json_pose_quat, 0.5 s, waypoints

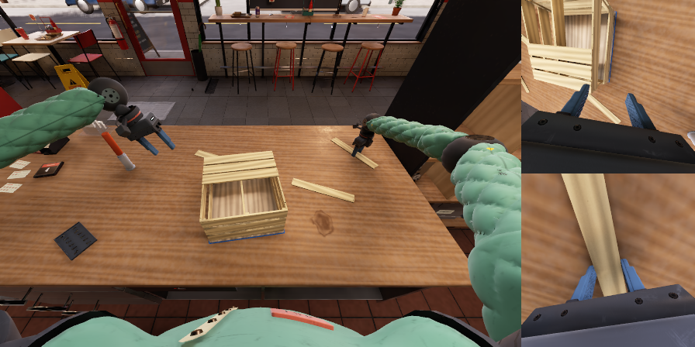R 964 -566 773, 0 0 -100, 57 -82 0, 45. L 650 347 1079, -1 -36 -93, 0 93 -36, 66. Base. Head 0 48. Camera 143 0 1518, 66 0 -75, 0 -100 0
{"right": {"position": [0.964, -0.566, 0.773], "rotation": [0.000, -0.955, -0.297, 0.000], "gripper": 0.045}, "left": {"position": [0.650, 0.347, 1.079], "rotation": [0.006, -0.002, -0.983, 0.185], "gripper": 0.066}, "base": [0.000, 0.000, 0.000], "head": [0.000, 0.838]}

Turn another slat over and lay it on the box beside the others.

{"right": {"position": [0.944, -0.536, 0.823], "rotation": [0.037, -0.959, -0.282, -0.011], "gripper": 0.035}, "left": {"position": [0.660, 0.267, 1.089], "rotation": [0.005, -0.002, -0.952, 0.306]}, "head": [0.000, 0.836]}
